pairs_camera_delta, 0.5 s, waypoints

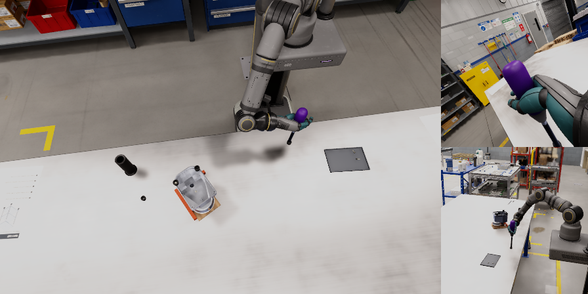R 294 -112 853, 75 -46 48, 64 67 -37, 0, tips 13 42 102, 17 66 106, 3 44 104. Base. Camera 870, -4 -46 -89

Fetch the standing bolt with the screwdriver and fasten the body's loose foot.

position x=+10 y=+10 z=-6 rotation rx=+0.6 ry=+10.7 rz=+20.7 grip=-1 thumb thumb_x=+0 thumb_y=+6 thumb_z=-3 index index_x=+0 index_y=-1 index_z=+0 middle middle_x=+1 middle_y=-3 middle_z=-1 | base forward=+0 left=+0 turn_left=+0.0
